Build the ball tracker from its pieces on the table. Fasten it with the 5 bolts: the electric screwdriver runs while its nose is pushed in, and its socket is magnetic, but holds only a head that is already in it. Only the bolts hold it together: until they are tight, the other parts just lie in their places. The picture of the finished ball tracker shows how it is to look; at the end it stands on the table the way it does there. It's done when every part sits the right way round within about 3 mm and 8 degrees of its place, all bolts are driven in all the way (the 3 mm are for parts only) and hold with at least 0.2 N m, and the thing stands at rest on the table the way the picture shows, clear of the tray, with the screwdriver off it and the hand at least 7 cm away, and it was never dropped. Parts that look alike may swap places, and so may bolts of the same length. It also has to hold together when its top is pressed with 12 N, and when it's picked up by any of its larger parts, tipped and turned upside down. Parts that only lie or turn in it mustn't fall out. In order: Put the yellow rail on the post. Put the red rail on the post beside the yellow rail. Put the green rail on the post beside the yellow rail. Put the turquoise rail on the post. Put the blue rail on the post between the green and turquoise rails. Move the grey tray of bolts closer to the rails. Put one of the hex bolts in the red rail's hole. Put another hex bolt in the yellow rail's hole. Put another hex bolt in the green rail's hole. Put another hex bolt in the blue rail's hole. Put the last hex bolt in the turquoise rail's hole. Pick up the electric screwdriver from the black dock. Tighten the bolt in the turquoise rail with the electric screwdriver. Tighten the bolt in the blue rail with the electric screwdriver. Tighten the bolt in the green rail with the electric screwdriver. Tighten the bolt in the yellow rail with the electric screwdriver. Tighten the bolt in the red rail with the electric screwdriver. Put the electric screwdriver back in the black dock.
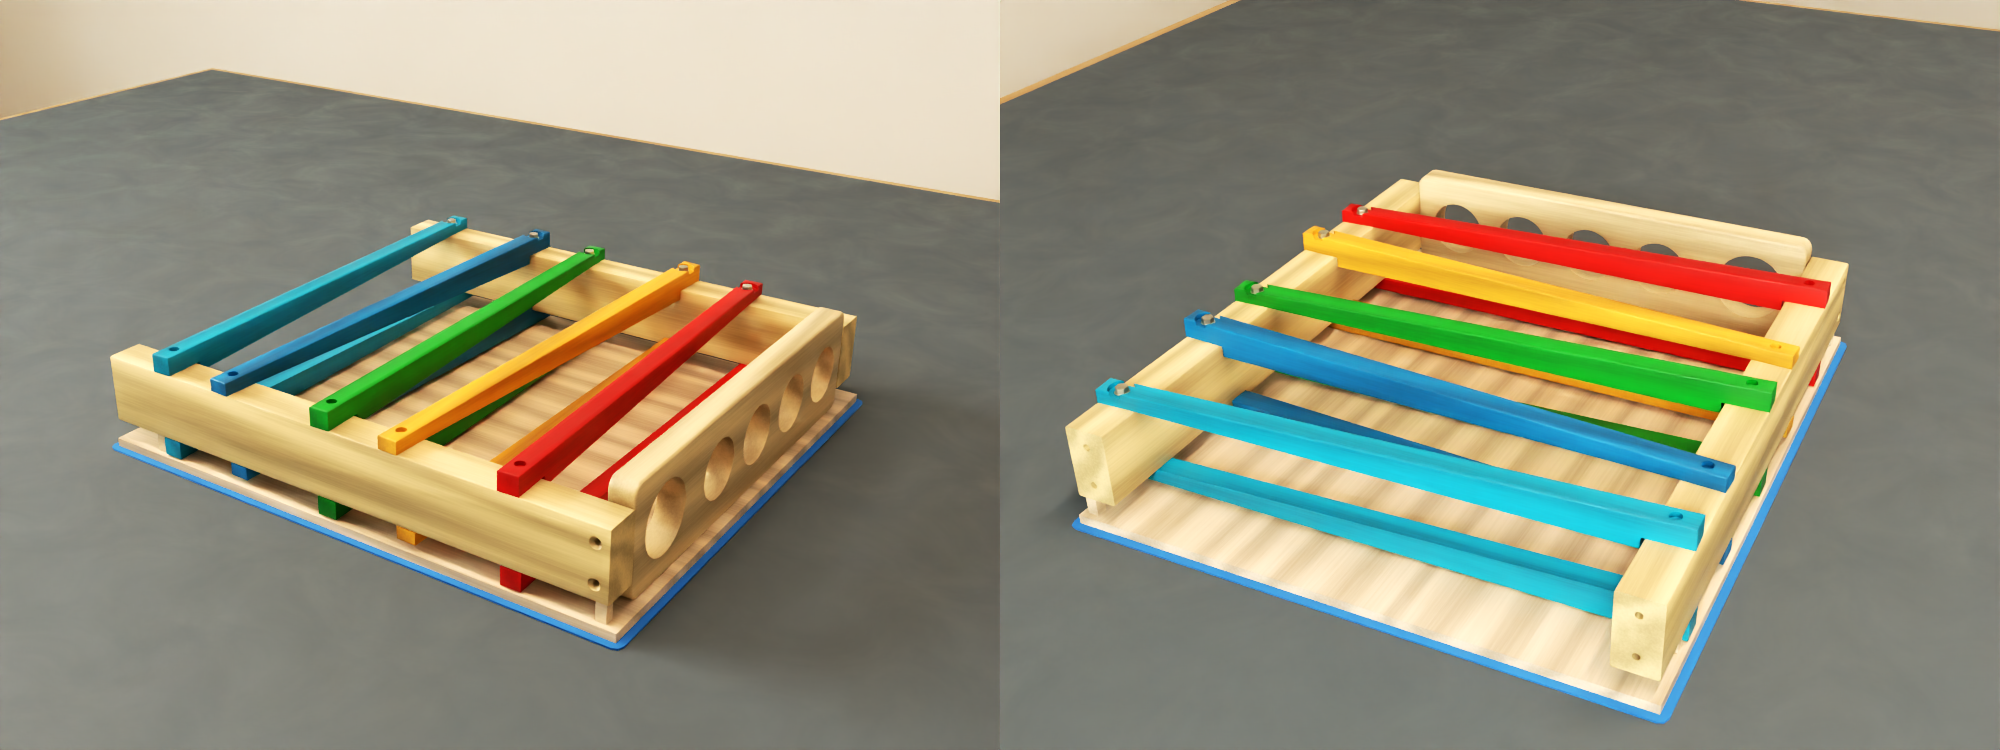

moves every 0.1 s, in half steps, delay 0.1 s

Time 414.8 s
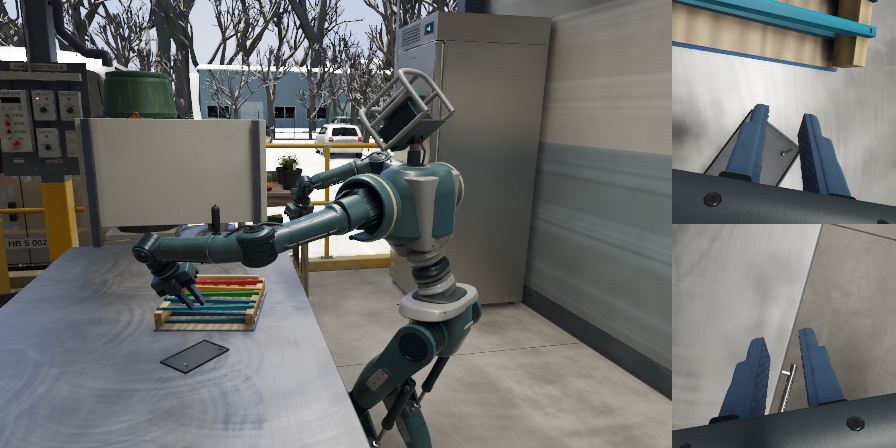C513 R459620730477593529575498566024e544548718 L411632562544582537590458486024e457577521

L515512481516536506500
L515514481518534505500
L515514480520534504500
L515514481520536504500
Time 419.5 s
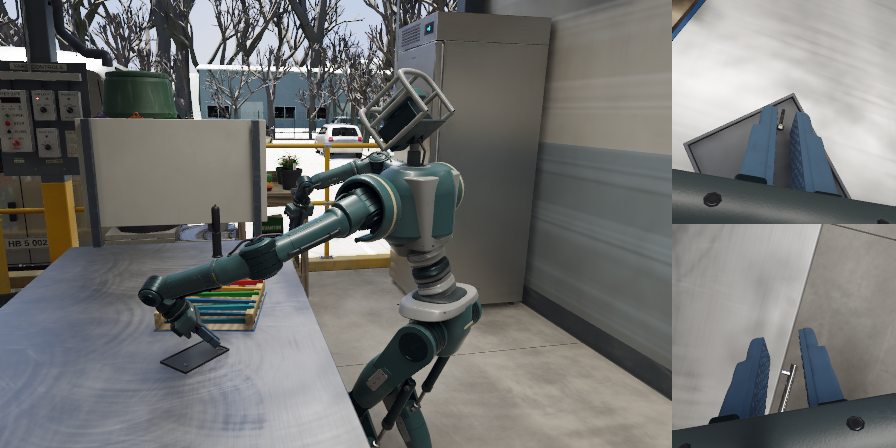C513 R459620730477593529575498566024e544548718 L426653547565574520531499405012e459584521

L505508502499504498500
L503510501
L500508500
L498506501
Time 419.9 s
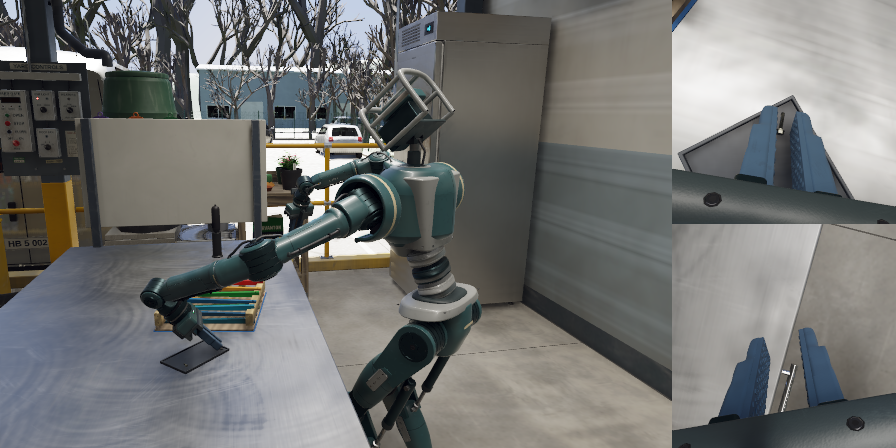C513 R459620730477593529575498566024e544548718 L427655547566573518528498404012e458585522

hold
hold
L500500500498500501495
hold
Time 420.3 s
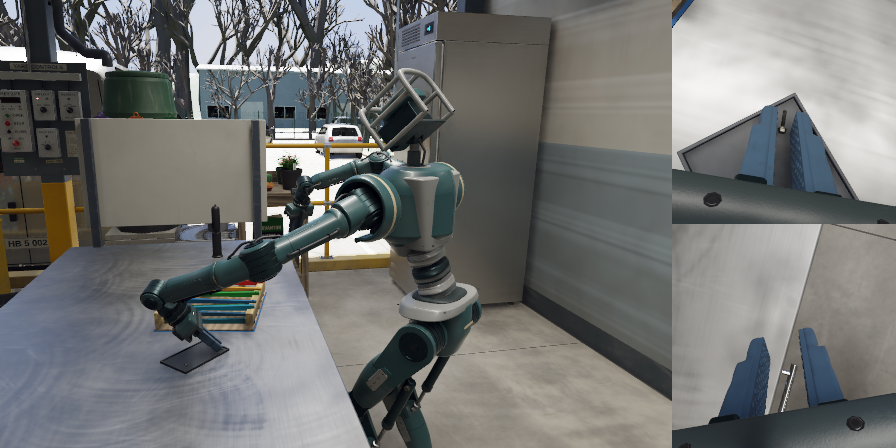C513 R459620730477593529575498566024e544548718 L427655547566573518528498404012e458586523

L500500500500500500497
hold
hold
L500500500501500502497
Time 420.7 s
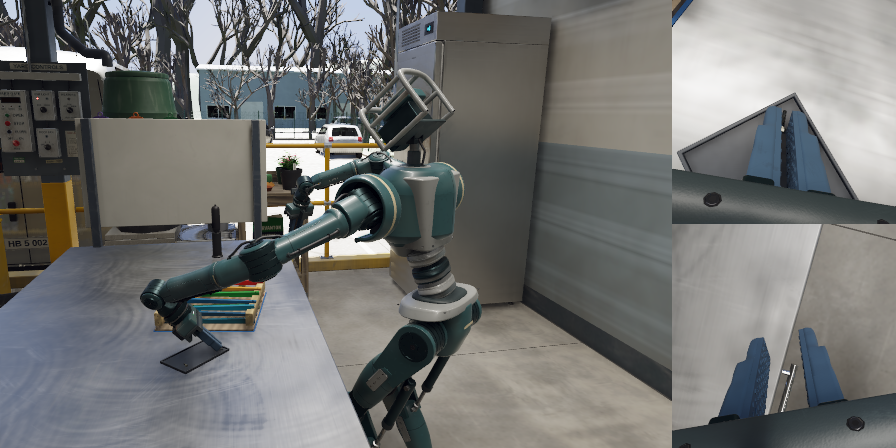C513 R459620730477593529575498566024e544548718 L427655547566573518528498404006e458586522

hold
hold
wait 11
L500498500
L500492500
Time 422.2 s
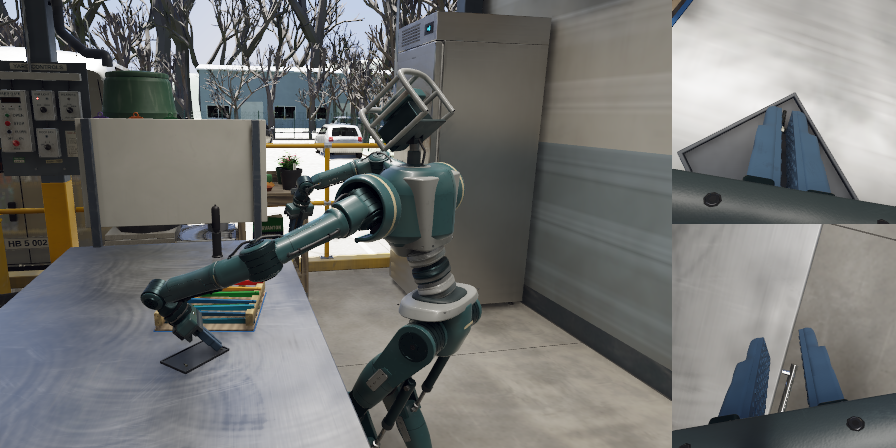C513 R459620730477593529575498566024e544548718 L427655547565574518528499404006e458585522

L500478500
L498464501
L494450505498500505500
L488446512496500511500
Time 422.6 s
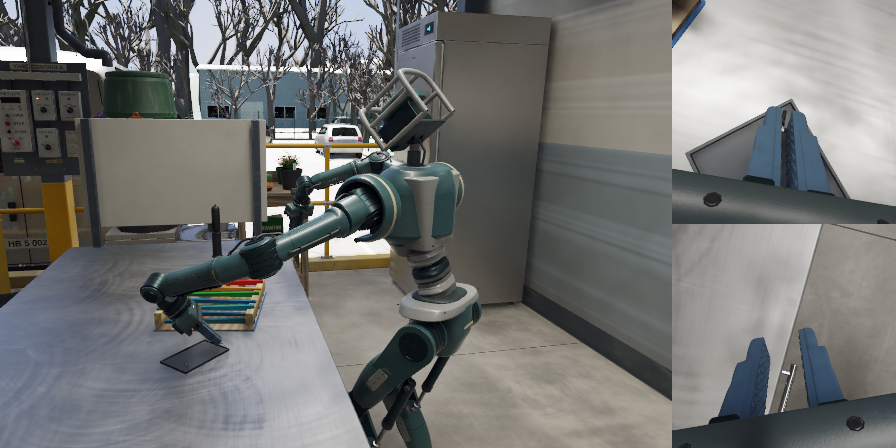C513 R459620730477593529575498566024e544548718 L426650547565574518528498404006e459583520

L476446525494500520500
L467452538493502528500
L461458548493502532500
L459466549491502533500
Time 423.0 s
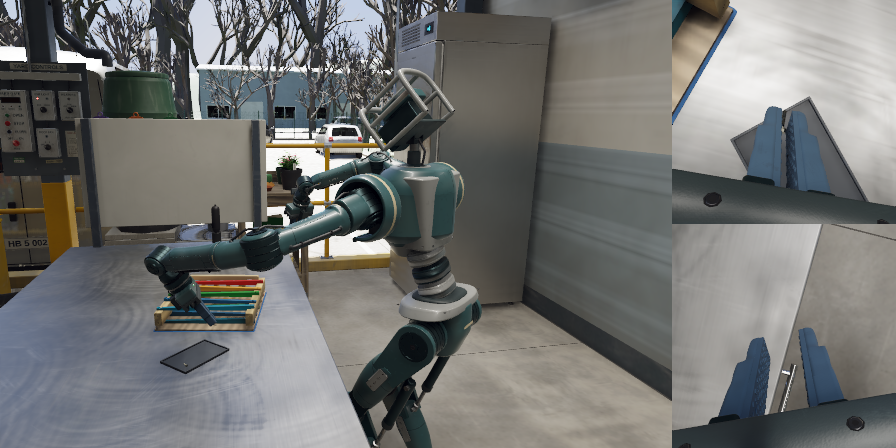C513 R459620730477593529575498566024e544548718 L421639553552584514527499404006e460577517

L455468550491502536500
L451470550491502537500
L448474549492502539500
L450478548491502537500
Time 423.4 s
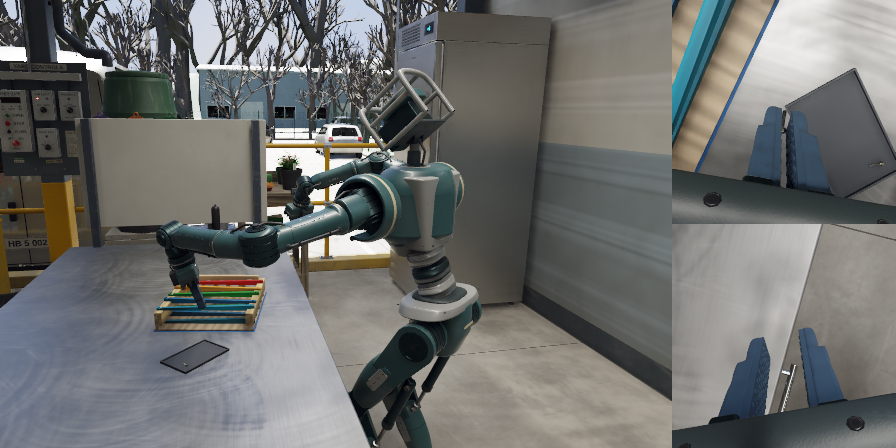C513 R459620730477593529575498566024e544548718 L411633563529596507526499404006e458576518

L451480550491502537500
L453482549491502537500
L453484549490502540500
L453486549490502540500
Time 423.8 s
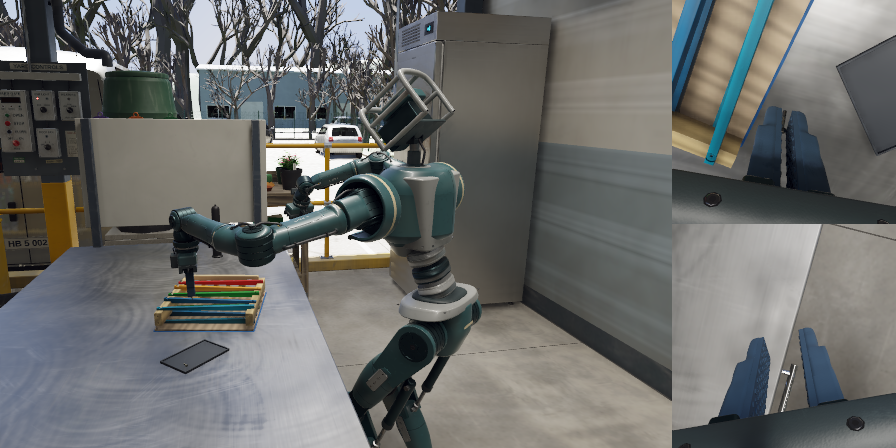C513 R459620730477593529575498566024e544548718 L400629573502600500525500403006e455577523

L455490549490502538500
L453492549491502537500
L452498552491502537500
L454502551490502538500
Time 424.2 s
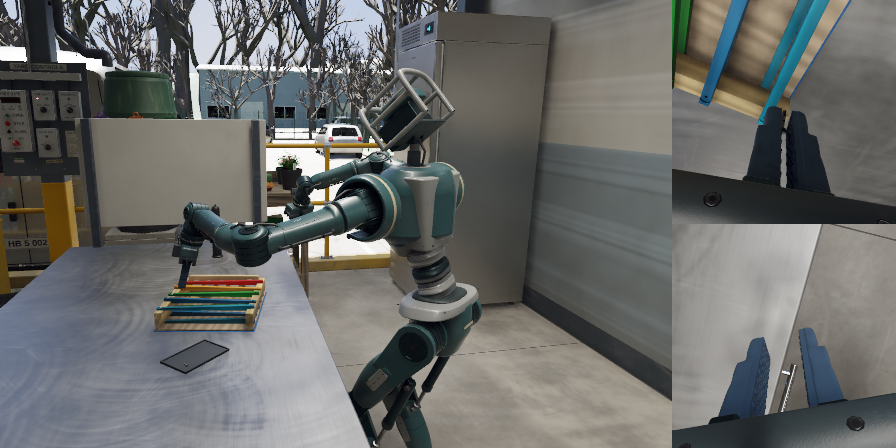C513 R459620730477593529575498566024e544548718 L390627584474596493524499403006e452579529

L455506550491502537500
L458510547492502535500
L460516541491502533500
L465522537492502530500
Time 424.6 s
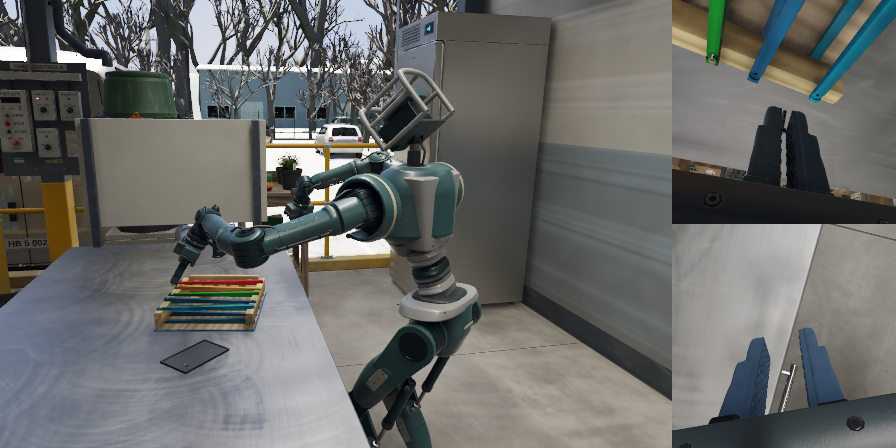C513 R459620730477593529575498566024e544548718 L380628594450586487523499403006e449582537

L476532529495502522500
L485538519498500514500
L493536508
L496532502
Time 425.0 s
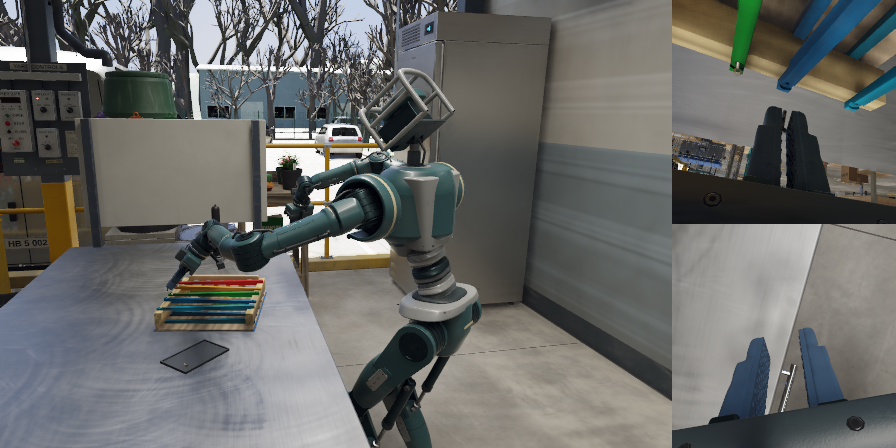C513 R459620730477593529575498566024e544548718 L375634599439577485523499403006e448587543

L499522498
L500514500
hold
hold
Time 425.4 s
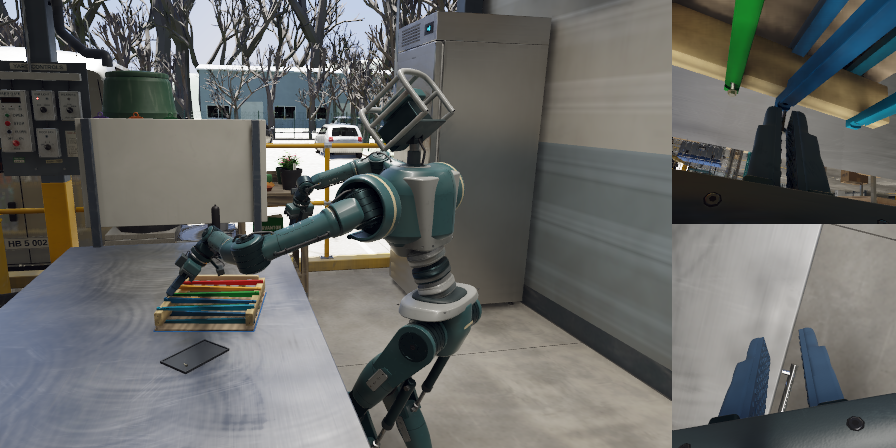C513 R459620730477593529575498566024e544548718 L375638599439577485523499403006e449588544

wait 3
L500500500498500501500
hold
L500500500
hold
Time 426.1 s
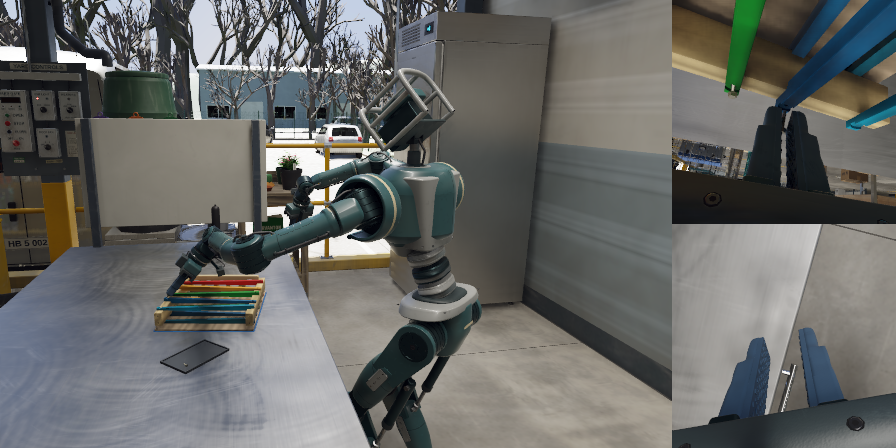C513 R459620730477593529575498566024e544548718 L375638599438577484523498403006e449589544

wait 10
L500502500
L500504500
L500504500
L500504500
hold
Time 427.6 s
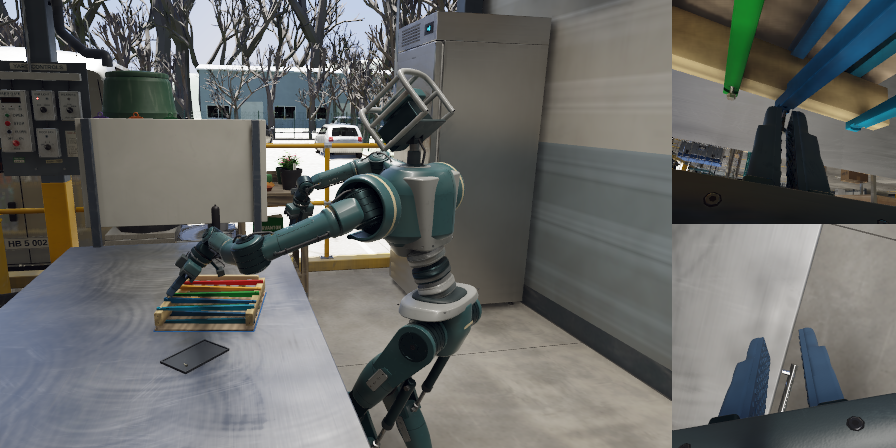C513 R459620730477593529575498566024e544548718 L375639599438577484523498403006e449589544

L500504500
hold
L498504501
L497504499
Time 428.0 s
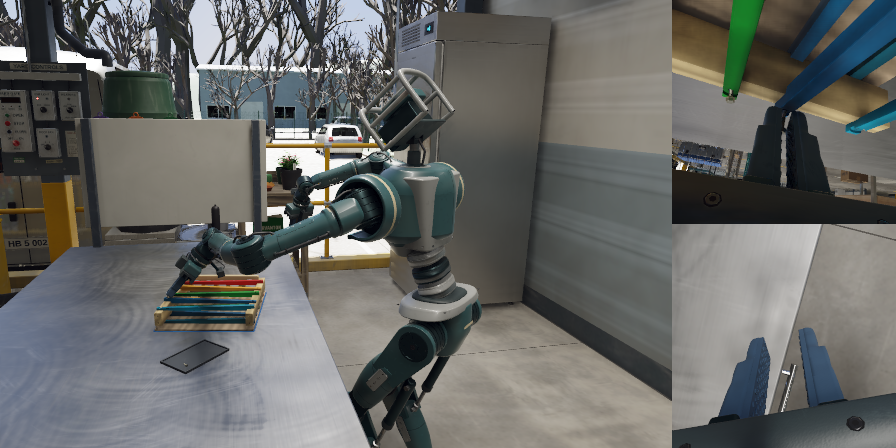C513 R459620730477593529575498566024e544548718 L375640599438577484523498403006e449589545

L499504498
L501504497
hold
L502502499
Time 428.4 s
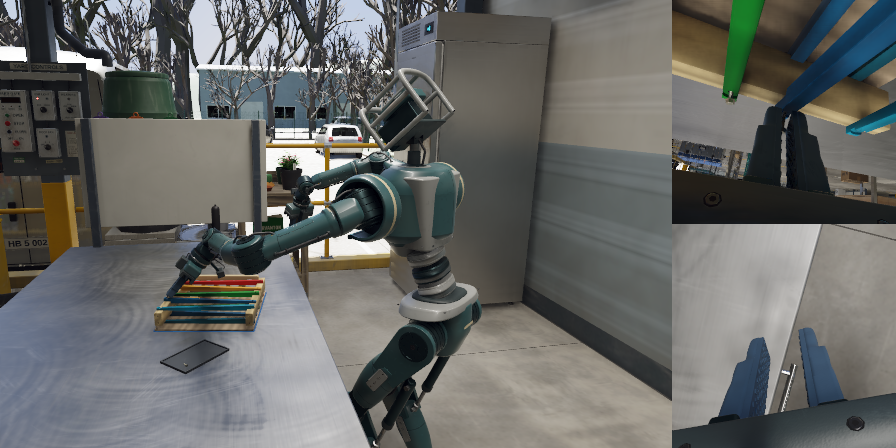C513 R459620730477593529575498566024e544548718 L375640599438577484522498403006e449589545

L501502502
hold
L499504503
hold
L498502501
L497502499
hold
L499502498
hold
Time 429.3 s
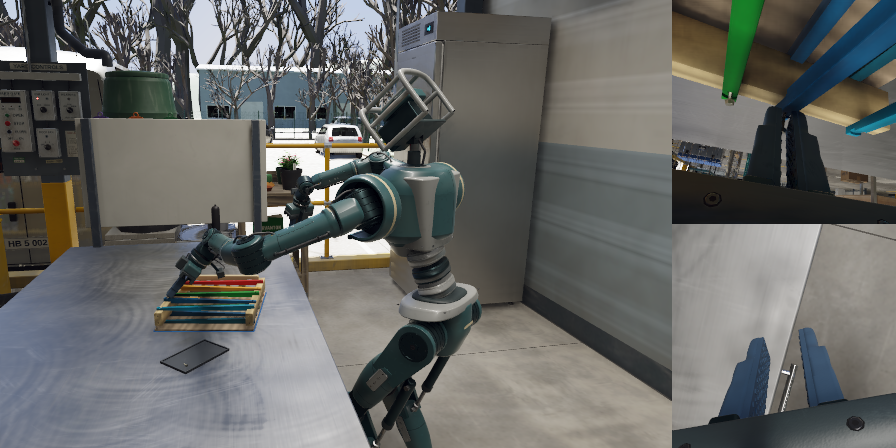C513 R459620730477593529575498566024e544548718 L375640599438577484523498403006e449589545

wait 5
Le491478495
hold
hold
hold
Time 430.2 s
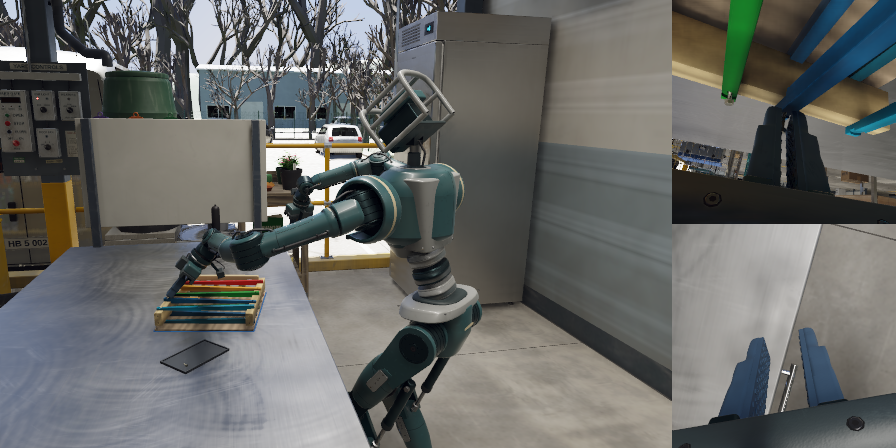C513 R459620730477593529575498566024e544549718 L375640599438577484522498403006e448586544

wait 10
L500504500
hold
L501502497
hold
hold
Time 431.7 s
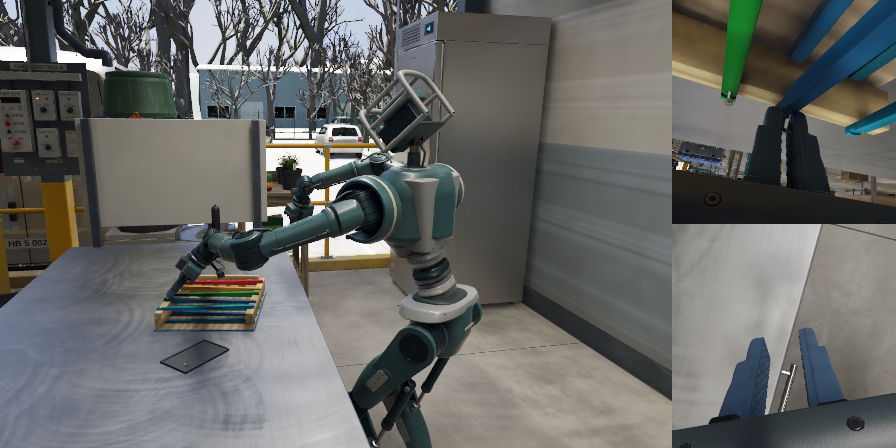C513 R459620730477593529575498566024e544549718 L375640599438577484522498403006e448586544

L500504500
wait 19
L499502503
hold
hold
